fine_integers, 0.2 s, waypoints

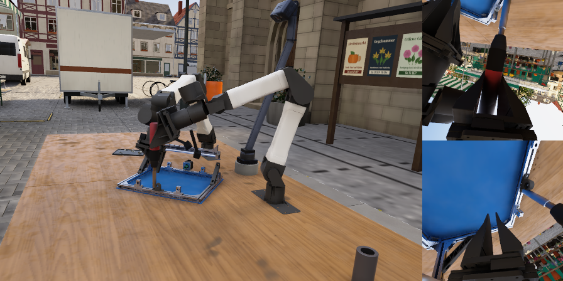R 398 50 58, 30 16 -94, 44 85 28, 13. L 430 136 171, 83 -37 -42, 41 91 0, 31. Camera 655 1112 408, -39 -90 -21, -92 39 5
39799,5044,5753,7128,27728,3371,1341,42993,13598,17134,4200,19733,-2696,3097

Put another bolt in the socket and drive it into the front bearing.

39806,5052,5755,7128,27728,3371,1342,43014,13588,17026,4203,19748,-2707,2097
